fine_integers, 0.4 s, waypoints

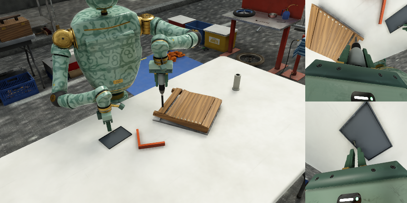R 428 -147 39, 0 0 -100, 99 -13 0, 10. L 472 146 245, 0 0 -100, -50 -87 0, 36. Base. Camera 1468 -292 893, -77 30 -57, 40 92 -6
42836,-14723,3875,-23611,-20656,32,975,47172,14603,24527,30336,-8131,-30,3624,0,0,0

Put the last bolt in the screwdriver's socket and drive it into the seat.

42903,-13680,2102,-23613,-20678,24,988,47290,14530,22959,30370,-8166,1,2632,0,0,0
